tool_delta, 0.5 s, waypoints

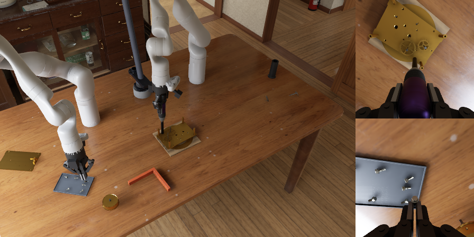R -391 1115 836, 10 98 -15, 100 -10 1, 3. L -73 999 1125, -1 100 -1, -37 -2 -93, 33. Camera 1194, 0 69 72, 100 0 0

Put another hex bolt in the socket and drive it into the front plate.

R555594497482544530497 L500497510502500500467
